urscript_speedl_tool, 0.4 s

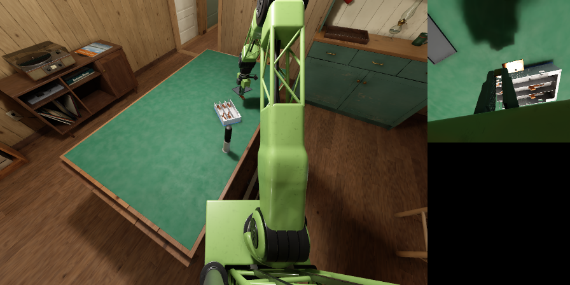R 199 680 925, 1 100 1, 32 0 -95, 13. Base. Head 0 54. Camera 783, 0 81 59, 100 0 0

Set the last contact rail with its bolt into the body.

speedl(in_tool([0.000, 0.000, 0.000, 0.00, 0.00, 0.00]), a=5)
rq_move(254)
set_base([-0.200, 0.115, -0.002])
set_head([0.00, 0.00])
